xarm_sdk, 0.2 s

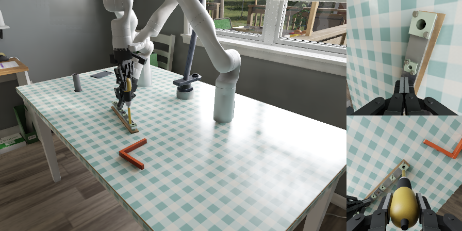R 457 130 984, 0 2 -100, 85 53 1, 36. L 396 -48 815, 50 0 -87, -87 0 -50, 0. Camera 981 1032 1339, -59 -68 -44, -76 65 -1
right.set_servo_cartesian([457.2, 130.1, 984.5, 179.3, -0.9, 122.0])
right.set_gripper_position(361)
left.set_servo_cartesian([395.8, -48.0, 815.2, -150.0, -0.1, -90.0])
left.set_gripper_position(0)

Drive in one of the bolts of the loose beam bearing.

right.set_servo_cartesian([456.6, 129.4, 977.4, 179.6, -0.7, 122.0])
right.set_gripper_position(263)
left.set_servo_cartesian([397.0, -47.9, 805.2, -150.0, 0.0, -90.1])
